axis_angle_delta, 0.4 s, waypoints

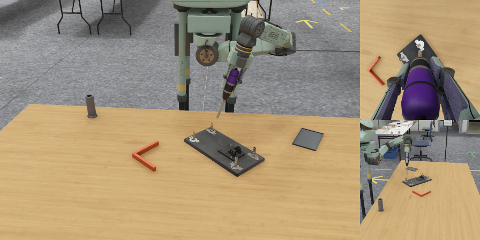R 569 96 237, 2 -28 -96, -10 96 -28, 36. Base. Camera 1822 23 788, -86 -9 -50, -10 100 -1

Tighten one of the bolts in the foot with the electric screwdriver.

position: 5.7 0.9 1.2; rotation: 1.00 0.10 -0.01 14.8; gripper: 2.0
base: 0.0 0.0 0.0
